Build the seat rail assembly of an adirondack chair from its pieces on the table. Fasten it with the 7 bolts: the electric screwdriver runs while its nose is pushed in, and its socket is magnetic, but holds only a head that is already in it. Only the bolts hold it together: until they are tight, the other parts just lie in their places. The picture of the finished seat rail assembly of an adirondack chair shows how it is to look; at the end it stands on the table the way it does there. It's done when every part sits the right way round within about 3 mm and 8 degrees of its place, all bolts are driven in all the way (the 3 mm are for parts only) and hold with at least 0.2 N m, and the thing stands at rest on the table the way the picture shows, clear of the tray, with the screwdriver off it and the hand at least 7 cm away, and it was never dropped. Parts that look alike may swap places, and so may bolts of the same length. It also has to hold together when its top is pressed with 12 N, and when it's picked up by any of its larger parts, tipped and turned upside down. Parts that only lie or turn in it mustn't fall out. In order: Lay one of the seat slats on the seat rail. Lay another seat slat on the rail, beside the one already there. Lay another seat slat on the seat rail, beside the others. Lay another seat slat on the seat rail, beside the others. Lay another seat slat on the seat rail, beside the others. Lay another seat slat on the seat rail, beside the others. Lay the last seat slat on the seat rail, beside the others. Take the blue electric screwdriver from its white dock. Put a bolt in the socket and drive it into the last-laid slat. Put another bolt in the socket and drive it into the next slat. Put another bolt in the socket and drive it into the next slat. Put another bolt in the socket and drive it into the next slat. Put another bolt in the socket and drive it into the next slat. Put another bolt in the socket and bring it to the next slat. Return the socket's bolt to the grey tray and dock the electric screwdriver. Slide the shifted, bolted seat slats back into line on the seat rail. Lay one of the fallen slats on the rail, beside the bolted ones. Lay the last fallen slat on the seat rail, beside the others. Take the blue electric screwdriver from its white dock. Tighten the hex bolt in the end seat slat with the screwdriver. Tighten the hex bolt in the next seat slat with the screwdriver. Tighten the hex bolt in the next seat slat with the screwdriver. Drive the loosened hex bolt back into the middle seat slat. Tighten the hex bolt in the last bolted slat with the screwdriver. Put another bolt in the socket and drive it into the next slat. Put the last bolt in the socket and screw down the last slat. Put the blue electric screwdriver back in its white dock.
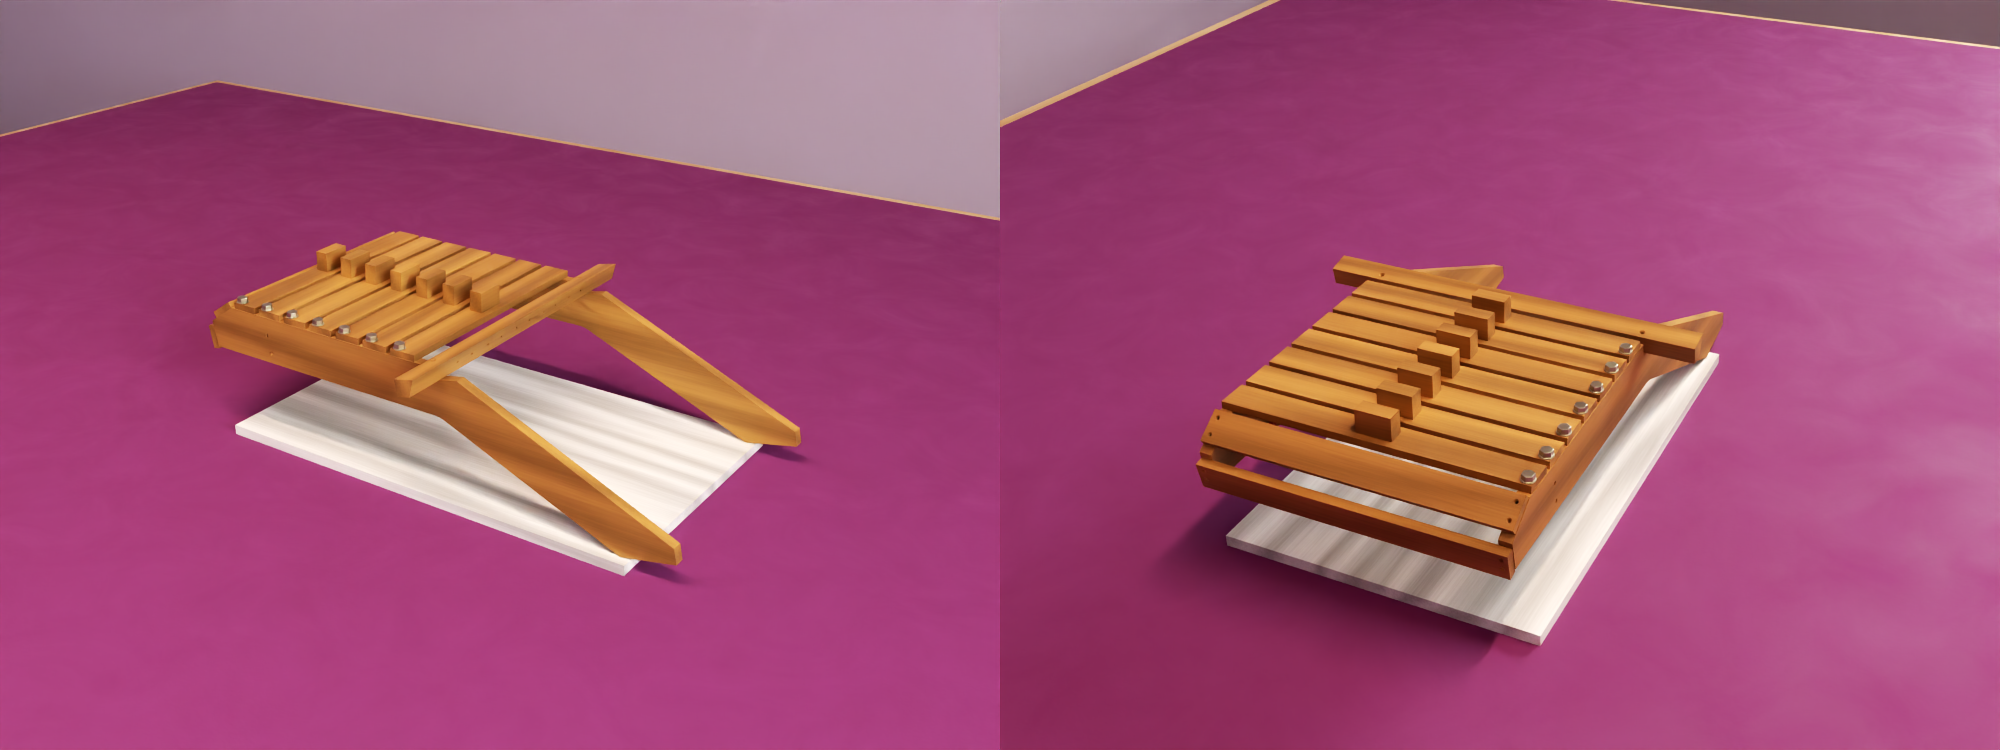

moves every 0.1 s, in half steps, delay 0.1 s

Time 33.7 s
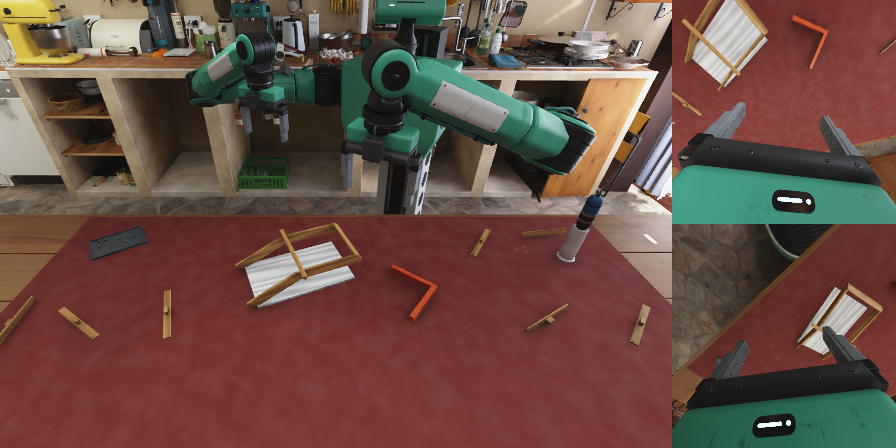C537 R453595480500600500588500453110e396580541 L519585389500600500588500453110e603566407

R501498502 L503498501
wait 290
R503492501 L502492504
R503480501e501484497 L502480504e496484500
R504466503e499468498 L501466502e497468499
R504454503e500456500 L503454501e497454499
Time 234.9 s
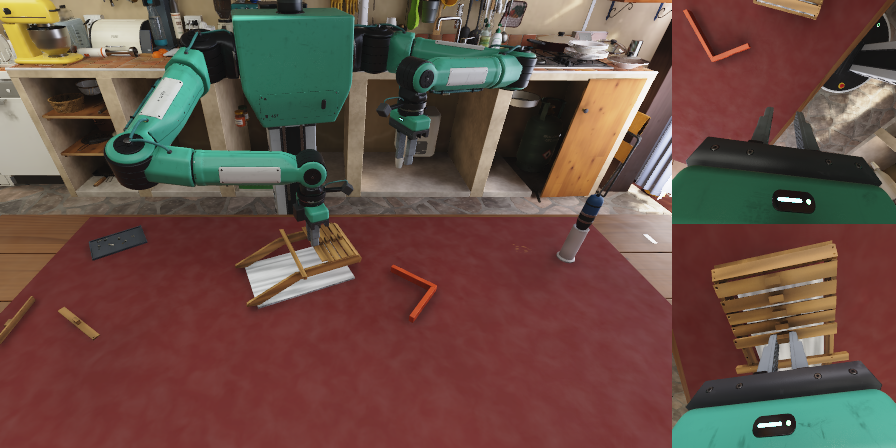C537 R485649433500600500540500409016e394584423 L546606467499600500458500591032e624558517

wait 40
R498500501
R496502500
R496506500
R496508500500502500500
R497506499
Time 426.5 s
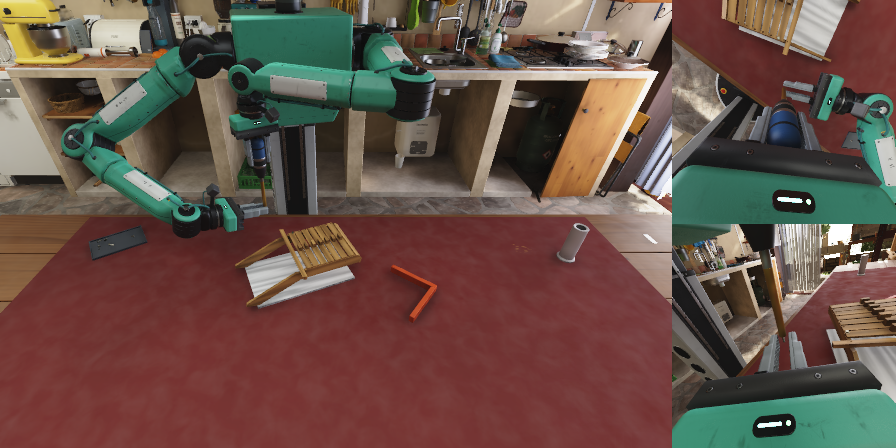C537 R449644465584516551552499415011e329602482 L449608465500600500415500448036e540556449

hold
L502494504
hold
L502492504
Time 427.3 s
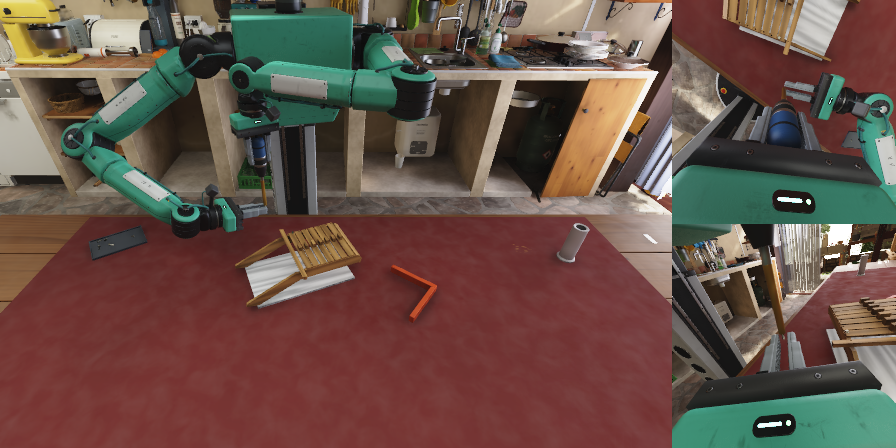C537 R449644465584516551552500415011e328602482 L450606465500600500415500448036e541555449

R488498494501500502506 L506480504
R490496489 L510478502
R494492478497500504512 L516480497
R502492463495502509500 L531482487
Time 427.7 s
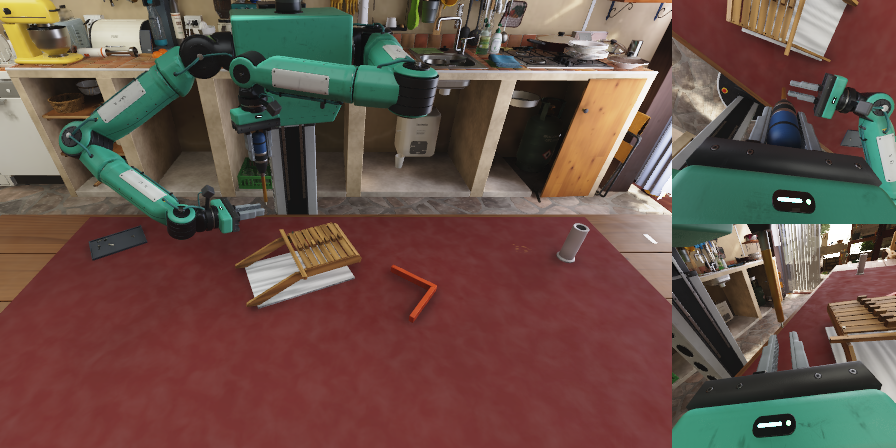C537 R446644463584516551552500415023e328601481 L451603465500600500415500448036e543553449

R509492449494502514506 L546486476
R517492430491504518500 L560494462
R524492415488506521500 L567502454
R536492414487506524500e536500441 L566508453
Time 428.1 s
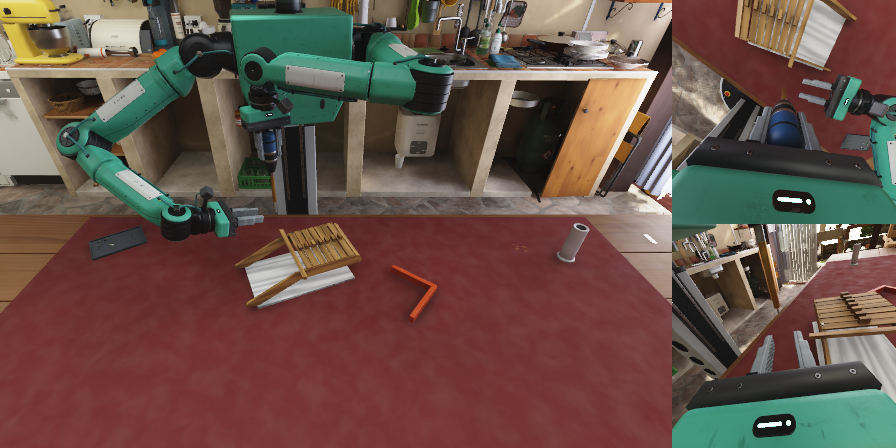C537 R448642450583528548550501413029e331600474 L461601459500600500415500448036e555553451

R549494423488506526500 L559512456
R564496440486508527500 L547518468
R574496460485508525500 L535524481
R584494477485508525500 L519524493
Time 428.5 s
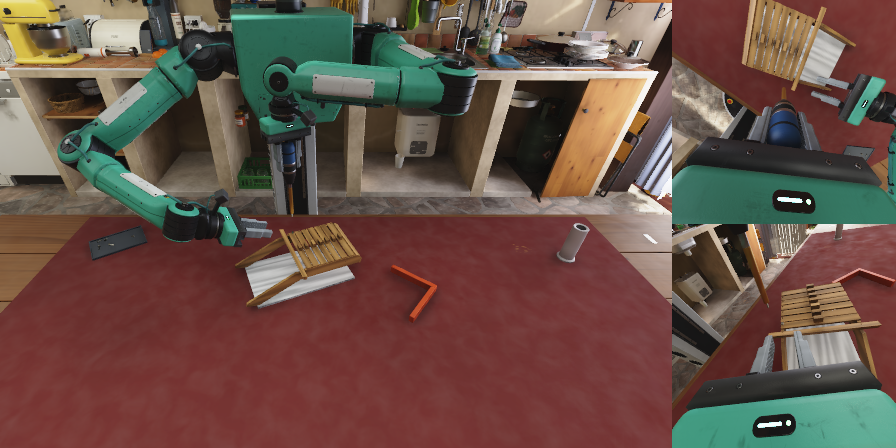C537 R460642434578547541546502411029e341601461 L472605450500600500415500448036e566556455

R591496487485508525500 L509522500
R584502495488506521500 L502514504
R570510497490506516500 L502506504
R547520502492506511500 L500500504
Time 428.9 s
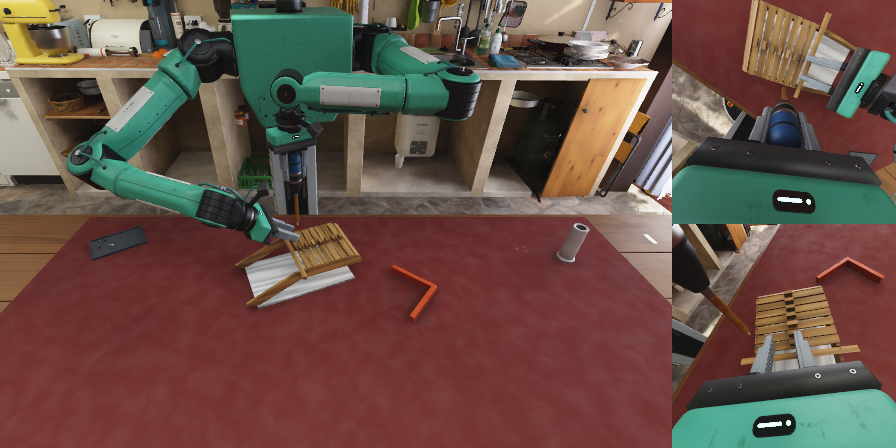C537 R477642431570563533542501409029e355603449 L474610449500600500415500448036e566558455

R529528504495504507500 L501500506
R513530505
R505528506499500503500 L502498504
R503522505 L501498502
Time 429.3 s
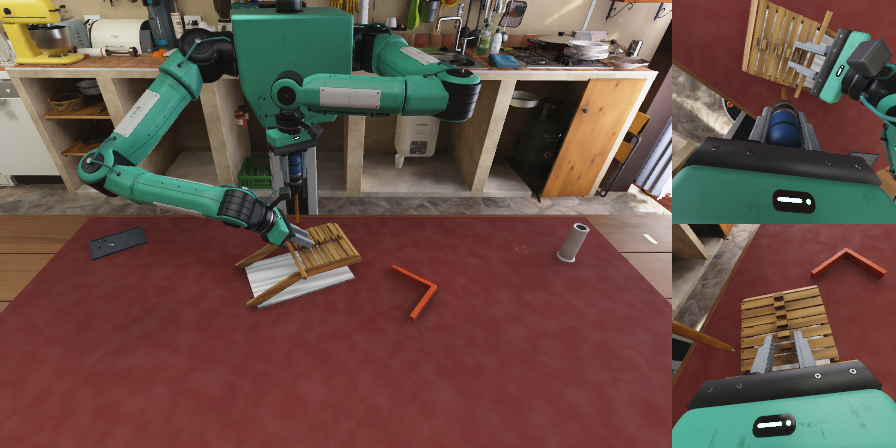C537 R483648432568567530540500408029e359606448 L474611450500600500415500448036e566558455

R502514504
R501506502
R500506504
hold
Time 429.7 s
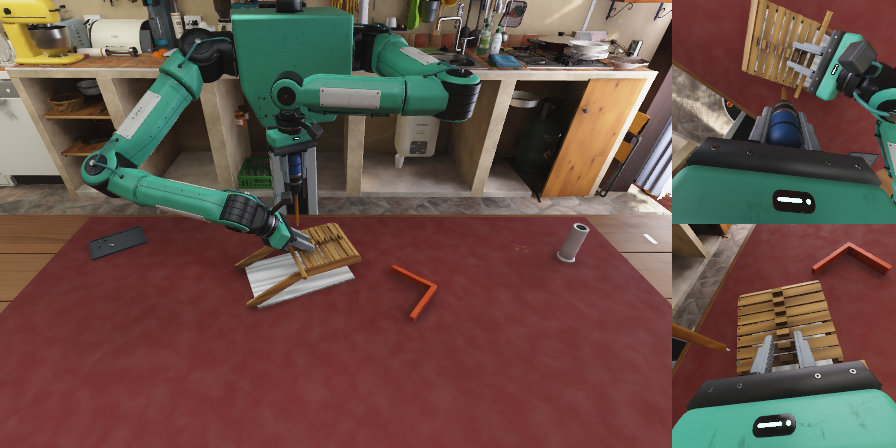C537 R483650432568567529540500408029e359607449 L474611450500600500415500448036e566558455

hold
R499506503
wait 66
L503498501
R499504503 L504500498
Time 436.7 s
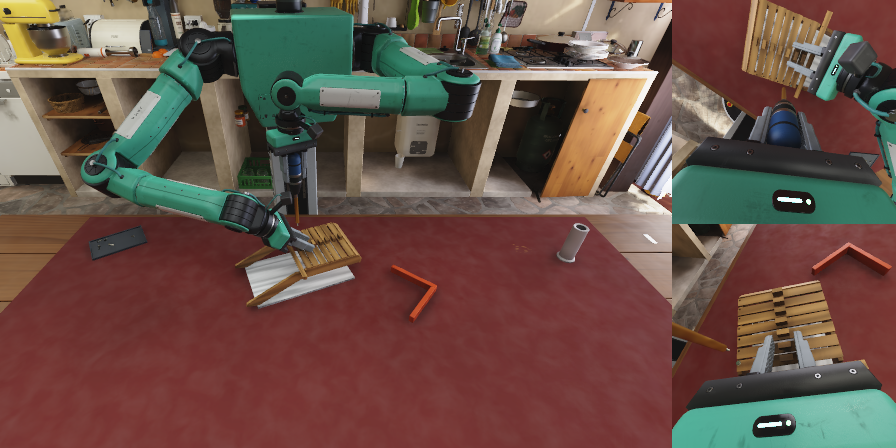C537 R483650432568567529540500408029e359607449 L474611450500600500415500448036e566558455

R501500502 L506504495
R501496502 L506508495
R500494504 L505508497
R500492504 L503506501
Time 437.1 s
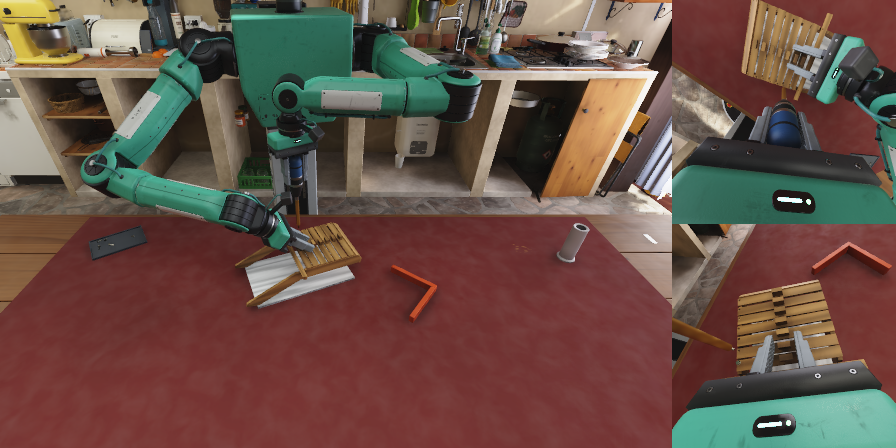C537 R483650432568567530540500408029e359606448 L475613448500600500415500448036e567560456

R499494503
R498500501
R500504500 L501498502
R503506501
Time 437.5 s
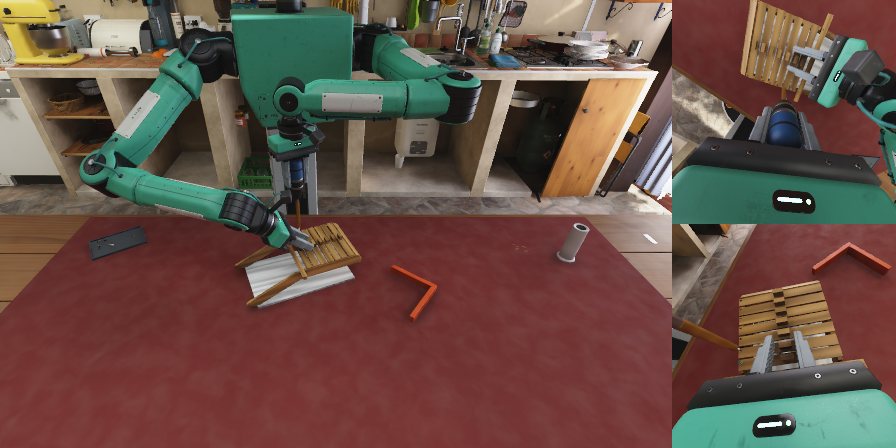C537 R483650432568567530540500408029e359606448 L475613448500600500415500448036e567560456

R504506503
R500506504
hold
R499506503
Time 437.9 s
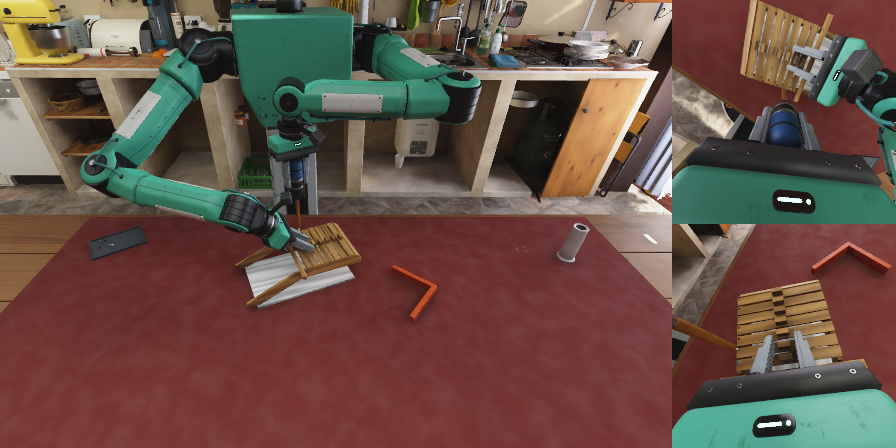C537 R483650432568567529540500408029e359607449 L475614448500600500415500448036e567560456

hold
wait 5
L502498504
L502500504
L502502504
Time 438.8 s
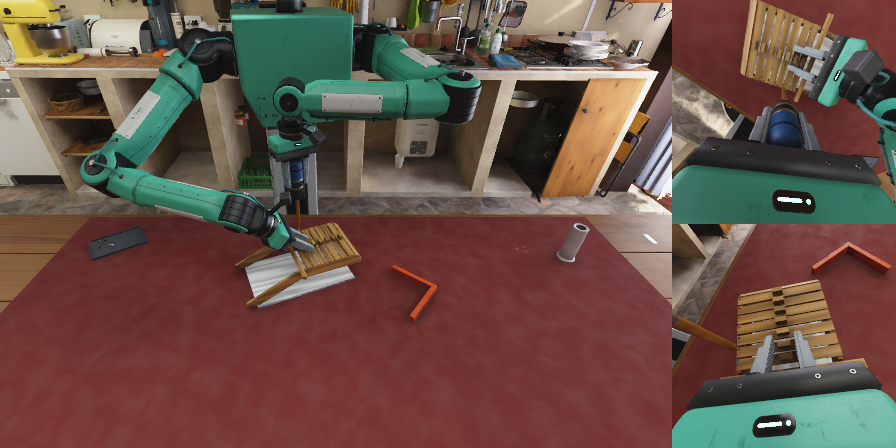C537 R483650431568567530540500408029e359607449 L475614448500600499415500448036e567560456

L501502502
L503502501
R501498502500500500500 L501496502
hold
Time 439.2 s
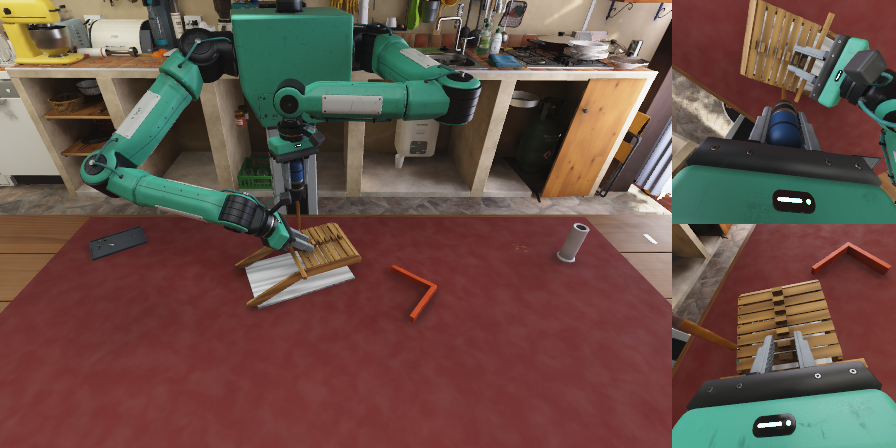C537 R483650432569567530540500408029e359607449 L475614448500600500415500448036e567561456

hold
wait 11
R502500504
R502504504 L502498504
R502508504
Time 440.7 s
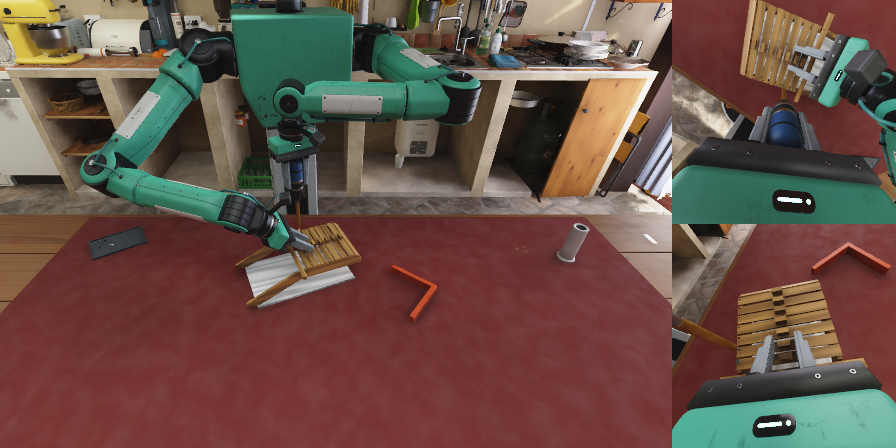C537 R483650431569566530540500408029e359607449 L475614448500600500415500448036e567560456

L501498502
R501508502499500503500 L502498499
L503498496
hold
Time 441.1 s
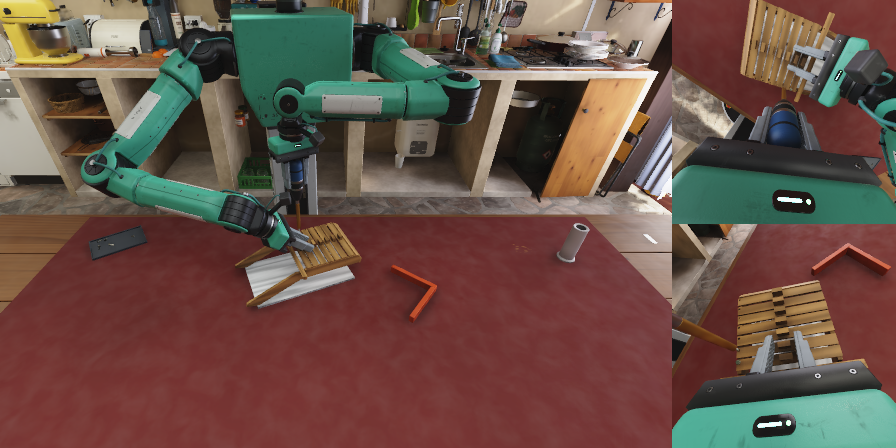C537 R483650431569566529540500408029e359607449 L475614448500600500415500448036e567561456

R500508504
L504498503
L503498505
L503498507
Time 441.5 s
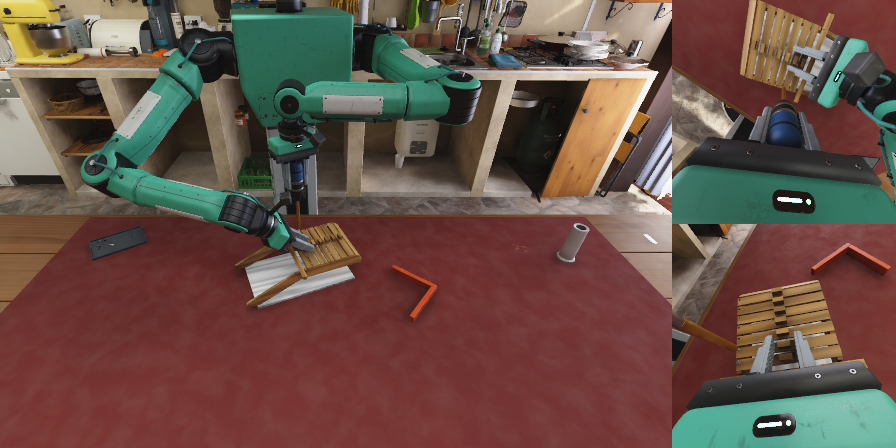C537 R483650432569566529540500408029e359607449 L475615448499600500415499448036e568561456

L501496506
L498496505
L497498504
L498498501
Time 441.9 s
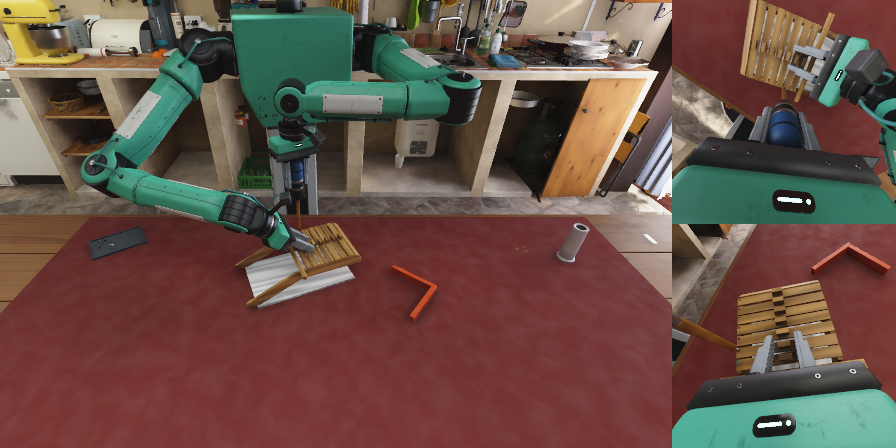C537 R483650432569566529540500408029e359607449 L475614449500600499415500448036e567561456

L497498499
L499498498
L502498499
L504498500
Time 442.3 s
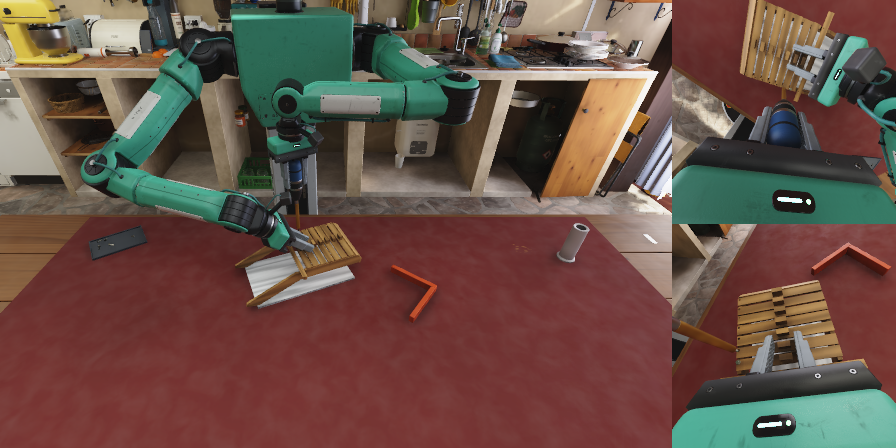C537 R483650432569566529540500408029e359607449 L474614448500600500415500448036e567561456

hold
L504496503
hold
hold
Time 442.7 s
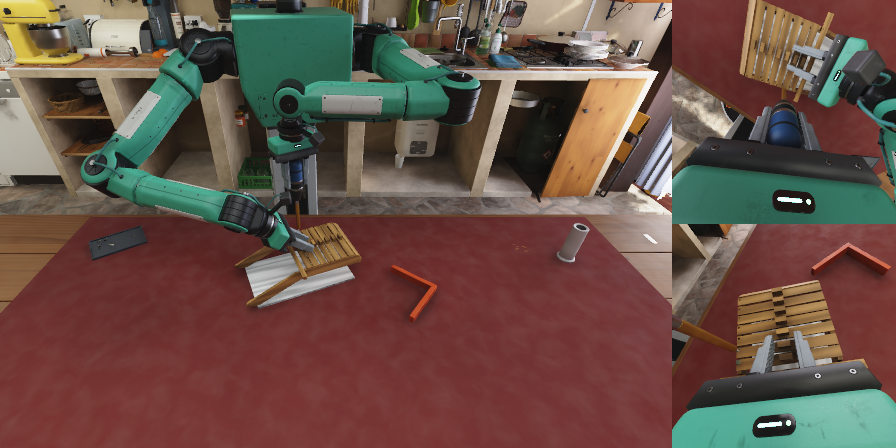C537 R483650432569566529540500408029e359607449 L475614448500600500415500448036e567561456

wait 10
L501498502
L502500504
L502500504
L501502502
L501504502
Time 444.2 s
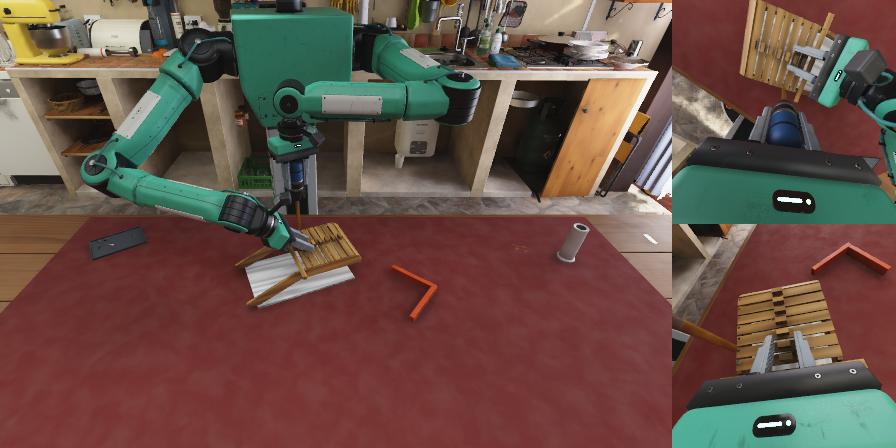C537 R483650432569566529540500408029e359607449 L475615448500600499415500448036e567561456

L502504504
L502502504
L504502503
R501498502500500500500 L501496502
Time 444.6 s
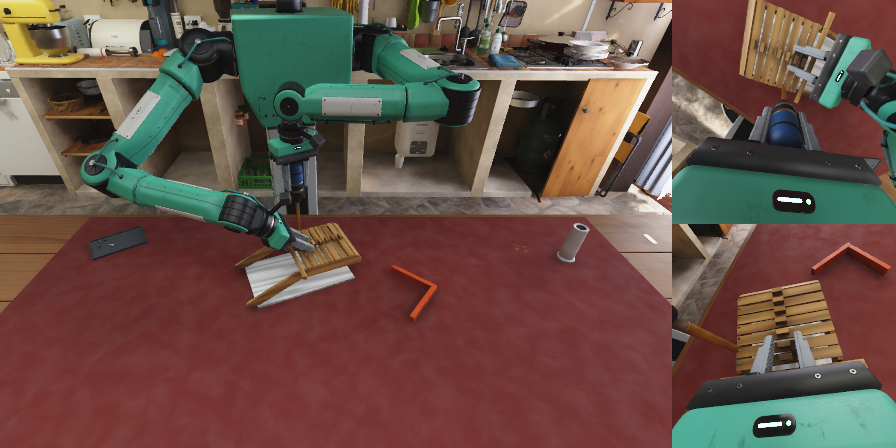C537 R483650432569566529540500408029e359607449 L475616448500600499415499448036e567561456

hold
hold
hold
hold
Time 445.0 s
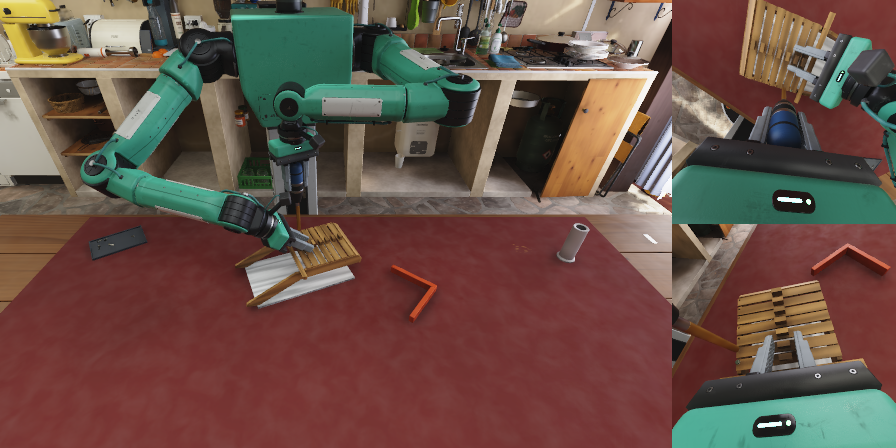C537 R483650431569566530540500408029e359607449 L475616448500600500415500448036e567561456

hold
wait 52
R502502504 L502498504
R502504504
R500506504499500503500 L502500504
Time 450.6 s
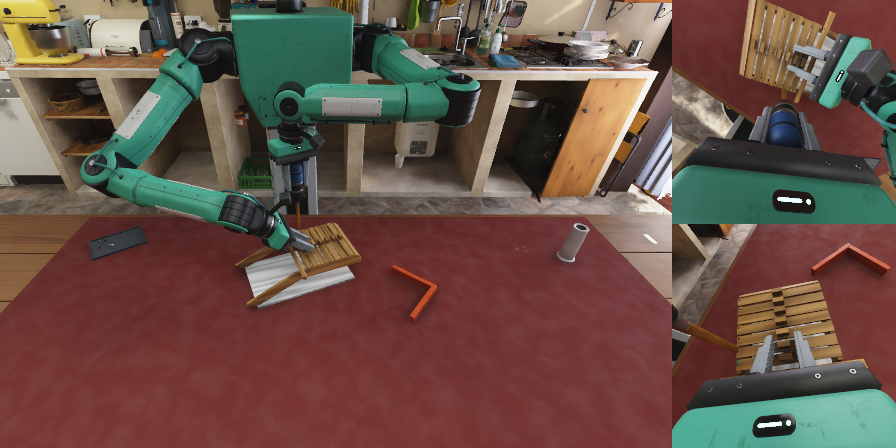C537 R483650432569566529540500408029e359607449 L475616448500600499415500448036e567561456

R500508504 L501504502
R500508504 L502506499
R500508504 L502508499
L501510502
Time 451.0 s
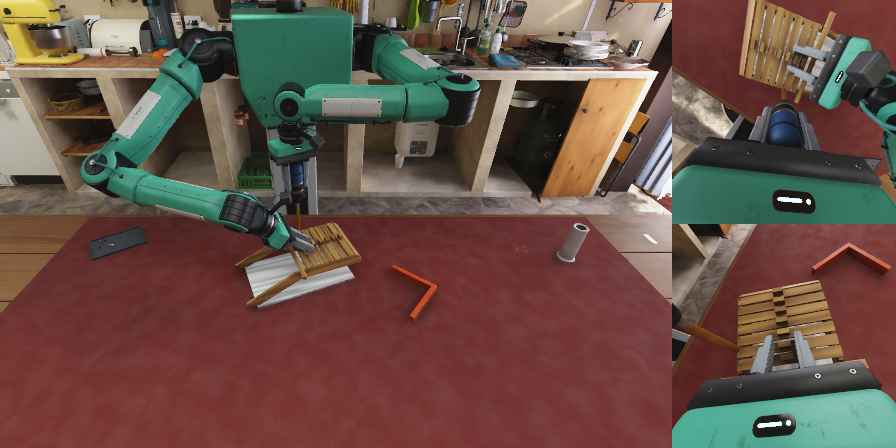C537 R483650432569567529539500408029e359607449 L475617448500600500415500448036e567562456

L502510504
L500508504
L500510504
L501510502
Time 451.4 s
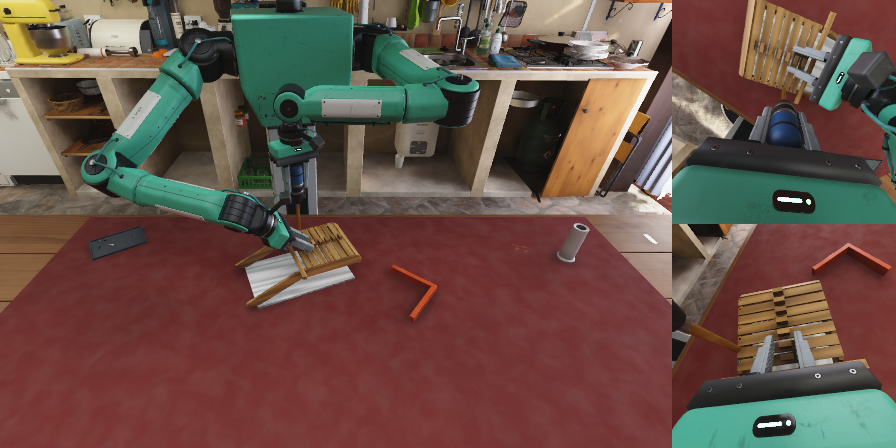C537 R483650432569566529539500408029e359607449 L475617448500600499415500448036e567562456

hold
L501512502
R499508503501500502470
hold
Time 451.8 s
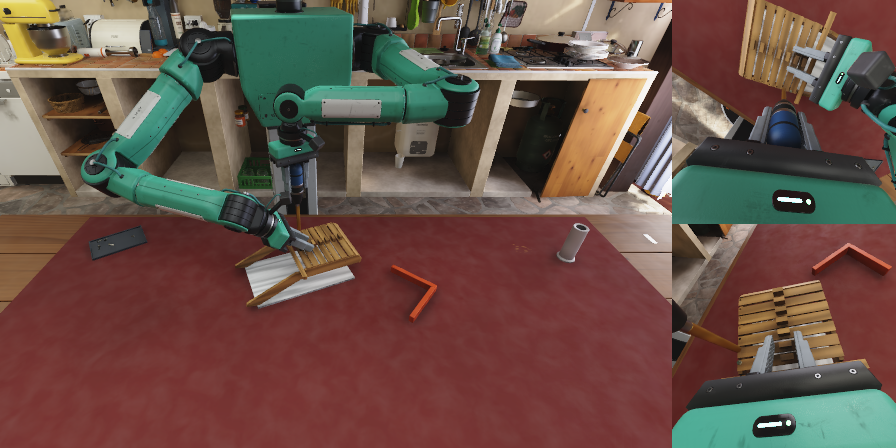C537 R483650432569566529539500408028e359607449 L475617448500600499415500448036e567562456

hold
R500508504499500503500 L504510503
hold
hold
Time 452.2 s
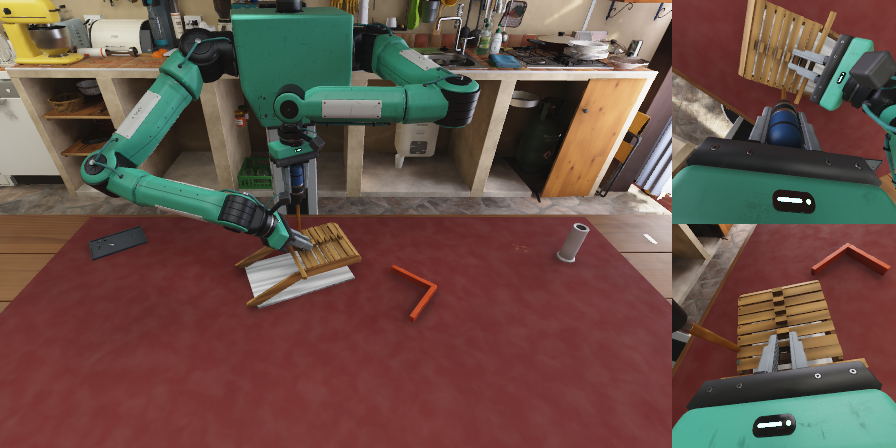C537 R483650432569566529539500408016e358607449 L475617448500600499415499448036e567562456

L501510502
hold
L501510502
hold
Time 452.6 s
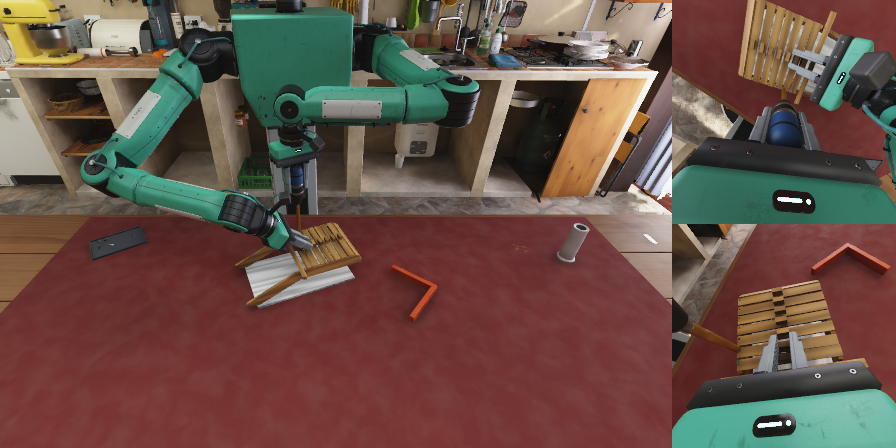C537 R483650432569566529539500408016e358607449 L475618448500600499415500448036e567562456

R500510504 L501510502
hold
R500512504 L501512502
hold
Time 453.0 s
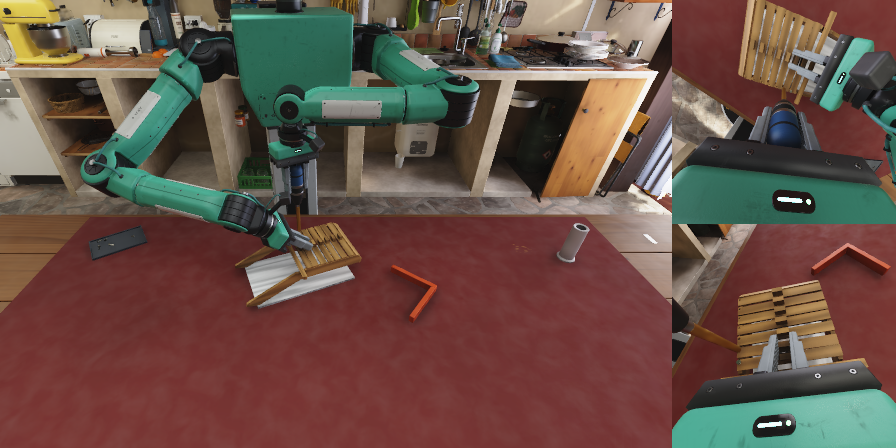C537 R483650432569566529539500408016e358607449 L475618448500600499415500448036e567563456

hold
L500510500
hold
L501510502
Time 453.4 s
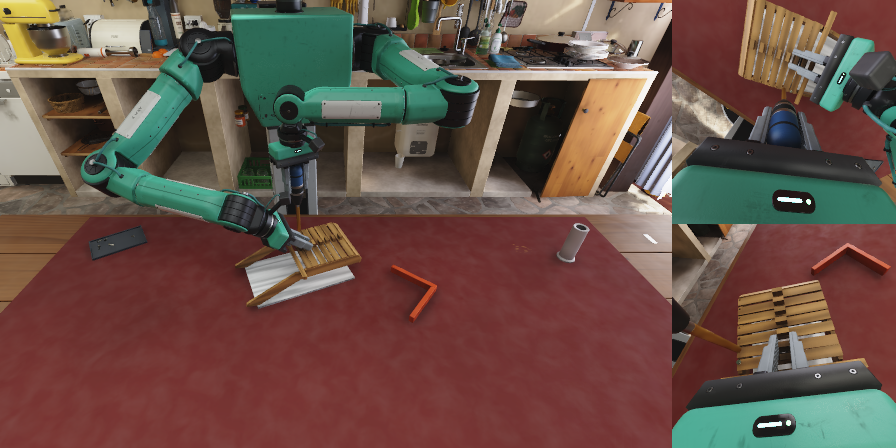C537 R483650432569566529539500408016e358607449 L475618448501600500415500448036e567563456

hold
L503512501
hold
hold
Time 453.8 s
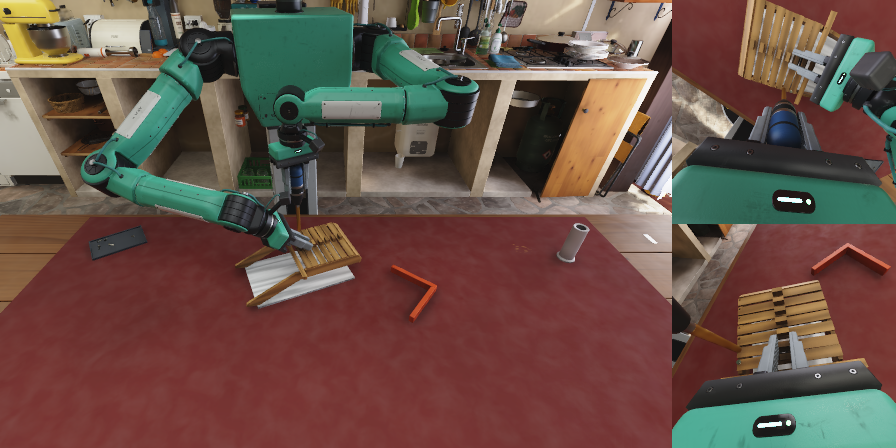C537 R483650432569566529539500408016e358607449 L475618448500600500415500448036e567563456

hold
hold
hold
hold
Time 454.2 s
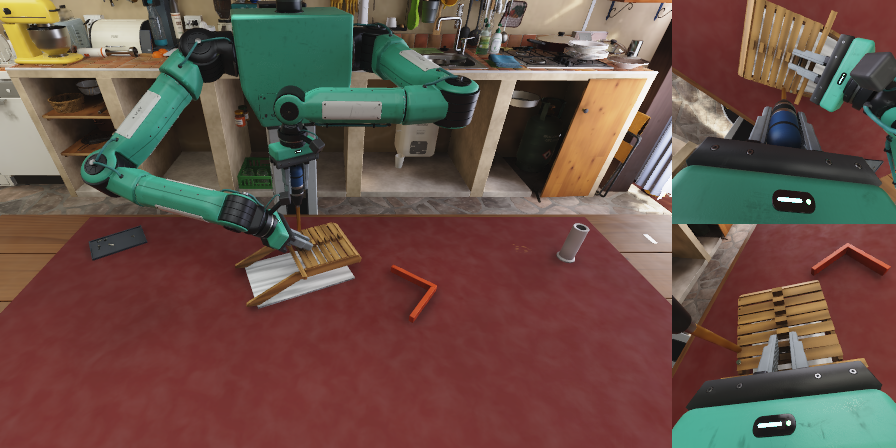C537 R483650432569566529539500408016e358607449 L475618448500600500415500448036e567563456

hold
hold
hold
hold
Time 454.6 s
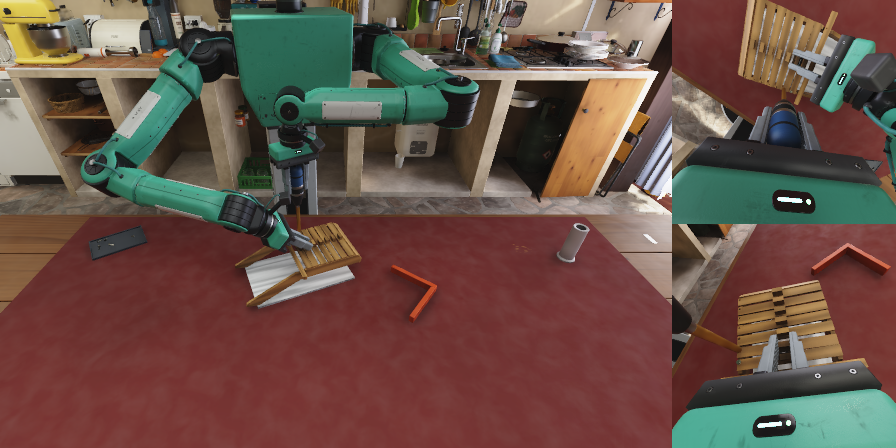C537 R483650432569566529539500408016e358607449 L475618448500600500415500448036e567563456

hold
hold
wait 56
R500512504499500503515
R500512504499500503514 L501508502
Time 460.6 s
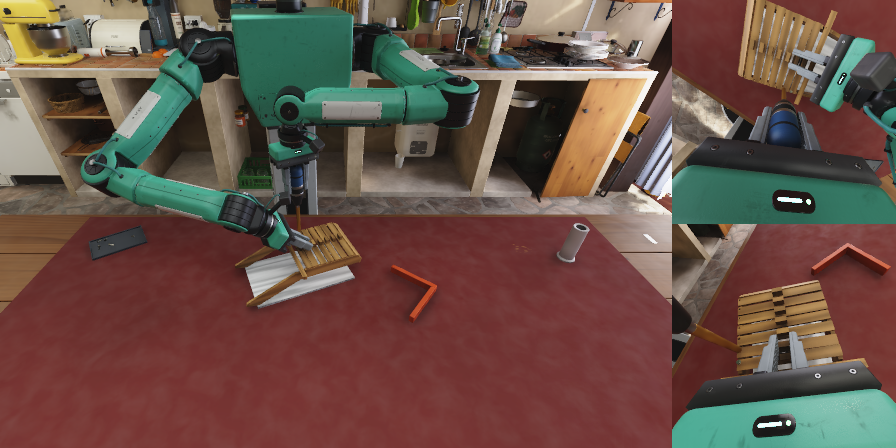C537 R483650432569566529539500408029e358607449 L475618448500600500415500448036e567563456

hold
L501504502
L501498502
L501494502
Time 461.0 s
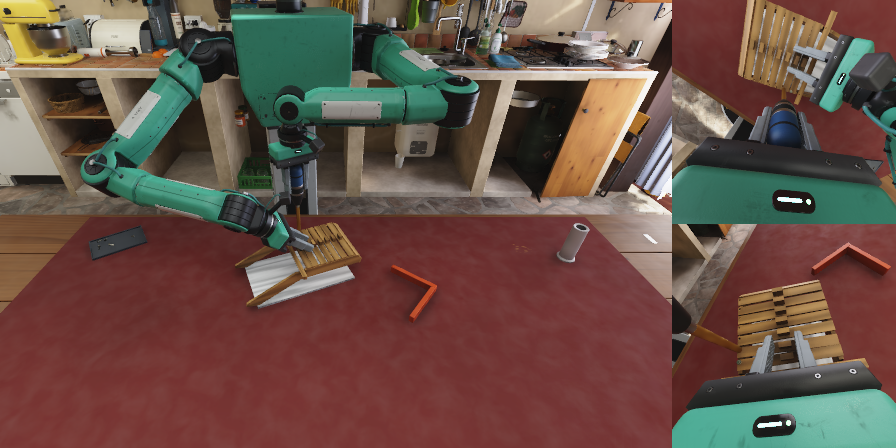C537 R483650432569566529539500408030e358607449 L475618448500600500415500448036e567563456

L501492502
L501488502
R501510502 L501480502
L501472502
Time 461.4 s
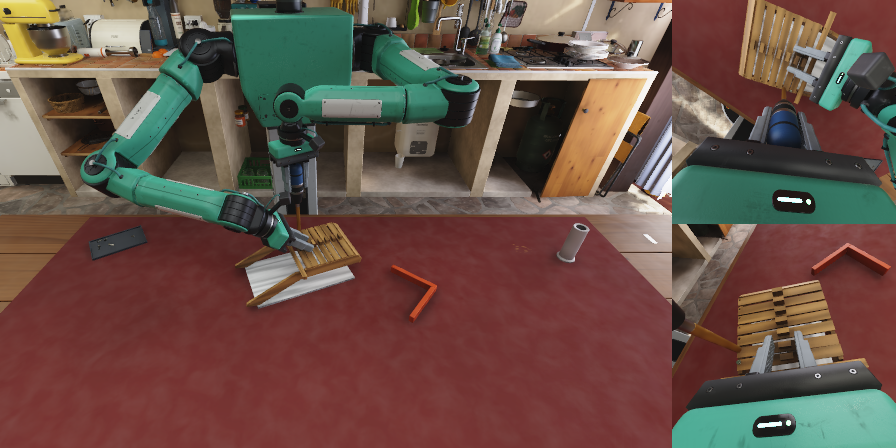C537 R483650432569566529539500408030e358607449 L475616448500600500415500448036e567561456

R499510503 L501472502
R499504503 L503472501
R497496504 L503472501
R496480502 L501476502
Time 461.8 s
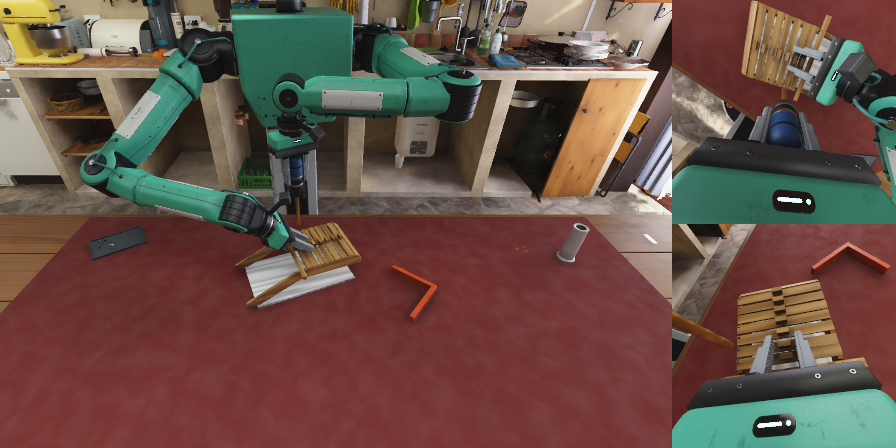C537 R482650432568567529539500408030e358606449 L475610448500600500415500448036e567558456

R494464501 L500484504
R481460502502502504500 L502490504
R463464507501502506500
R444478509501504511500
